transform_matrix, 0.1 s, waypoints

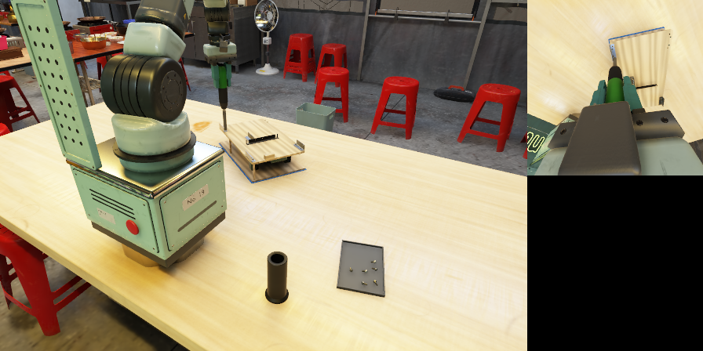R 475 176 241, 0 0 -100, 84 -54 0, 30. Camera -430 -567 579, 72 46 -51, 54 -84 -1
matrix: 0.541 0.841 -0.001 0.475 0.841 -0.541 0.002 0.176 0.001 -0.002 -1.000 0.241; gripper: 0.030

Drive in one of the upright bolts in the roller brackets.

matrix: 0.539 0.842 -0.007 0.475 0.842 -0.539 -0.003 0.175 -0.006 -0.004 -1.000 0.236; gripper: 0.000
